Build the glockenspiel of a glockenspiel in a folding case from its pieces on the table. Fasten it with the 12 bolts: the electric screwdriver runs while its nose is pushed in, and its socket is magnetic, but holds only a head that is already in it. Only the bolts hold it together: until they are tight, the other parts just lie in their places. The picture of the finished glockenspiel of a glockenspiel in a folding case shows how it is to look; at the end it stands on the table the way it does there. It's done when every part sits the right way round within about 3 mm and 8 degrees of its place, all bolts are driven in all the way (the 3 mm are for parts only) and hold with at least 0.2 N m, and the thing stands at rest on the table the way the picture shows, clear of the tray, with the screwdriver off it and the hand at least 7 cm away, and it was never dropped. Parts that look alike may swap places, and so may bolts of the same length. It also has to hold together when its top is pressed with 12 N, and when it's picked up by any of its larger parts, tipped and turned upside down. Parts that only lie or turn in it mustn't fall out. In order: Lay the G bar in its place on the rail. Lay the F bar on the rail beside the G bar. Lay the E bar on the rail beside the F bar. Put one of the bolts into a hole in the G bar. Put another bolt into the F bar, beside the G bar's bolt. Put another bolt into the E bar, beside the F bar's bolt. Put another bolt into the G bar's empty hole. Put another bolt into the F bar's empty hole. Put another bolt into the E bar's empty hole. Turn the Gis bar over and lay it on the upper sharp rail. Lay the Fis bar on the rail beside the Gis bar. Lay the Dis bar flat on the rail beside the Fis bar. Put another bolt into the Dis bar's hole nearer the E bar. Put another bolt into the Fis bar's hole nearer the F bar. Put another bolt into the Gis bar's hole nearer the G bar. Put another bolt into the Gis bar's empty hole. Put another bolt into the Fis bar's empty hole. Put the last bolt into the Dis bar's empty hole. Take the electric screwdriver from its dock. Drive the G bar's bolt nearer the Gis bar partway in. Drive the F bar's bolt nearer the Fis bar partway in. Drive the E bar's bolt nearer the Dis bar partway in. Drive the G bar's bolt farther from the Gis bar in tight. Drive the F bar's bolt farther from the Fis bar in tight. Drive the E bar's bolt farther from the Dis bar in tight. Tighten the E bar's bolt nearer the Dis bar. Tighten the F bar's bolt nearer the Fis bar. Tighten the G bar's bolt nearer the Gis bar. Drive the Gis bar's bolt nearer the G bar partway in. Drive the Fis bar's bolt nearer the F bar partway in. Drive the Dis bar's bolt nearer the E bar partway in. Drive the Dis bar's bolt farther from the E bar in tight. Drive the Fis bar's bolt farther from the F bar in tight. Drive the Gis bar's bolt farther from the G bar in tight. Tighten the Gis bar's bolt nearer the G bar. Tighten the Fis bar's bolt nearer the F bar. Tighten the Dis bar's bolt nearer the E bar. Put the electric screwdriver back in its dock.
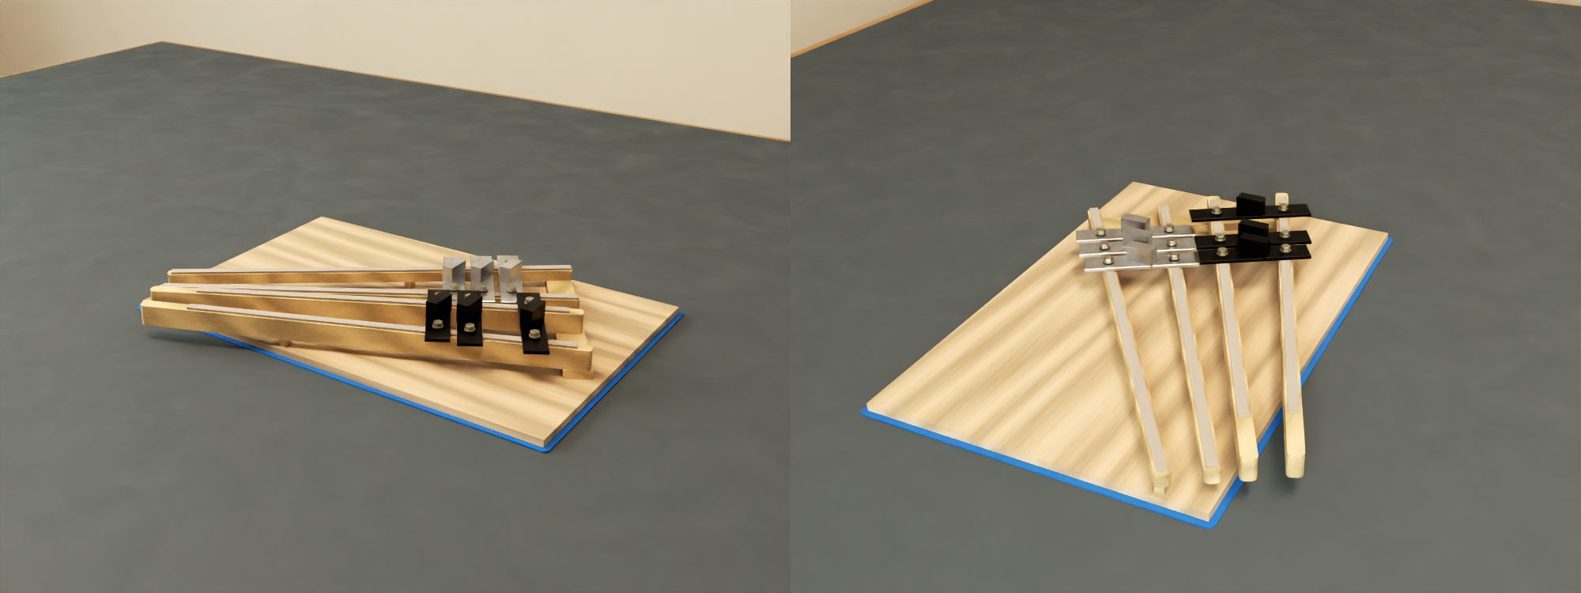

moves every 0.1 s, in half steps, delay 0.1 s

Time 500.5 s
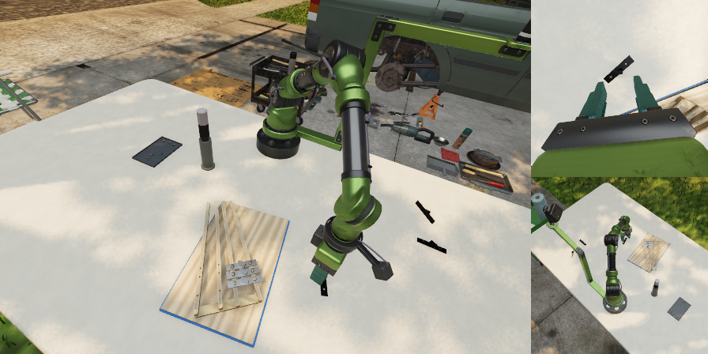C544 R543632309500600500440500420049e543542379

R500500500500500500497
hold
R500500500500500500497
hold
R500500500500500500497
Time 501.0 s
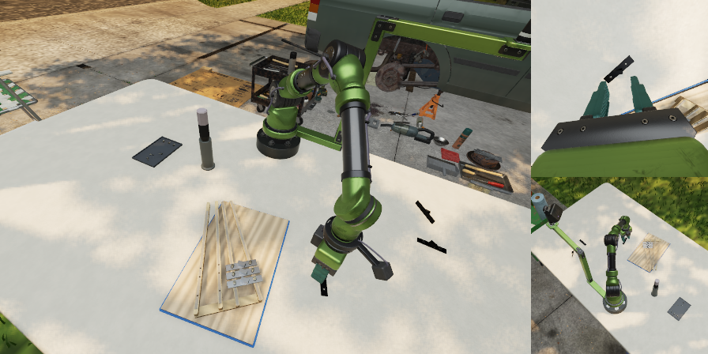C544 R543632309500600500440500420040e543542379

hold
R500500500500500500497
hold
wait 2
R500502500
R503506500
